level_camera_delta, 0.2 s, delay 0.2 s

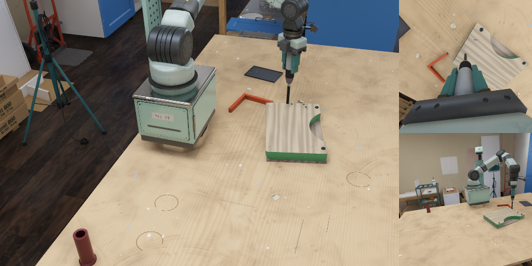R 293 779 1466, 0 100 0, 59 0 -81, 32. Camera 1749, -3 58 81, 100 5 0

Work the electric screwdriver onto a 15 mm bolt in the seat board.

R508499507500500500468
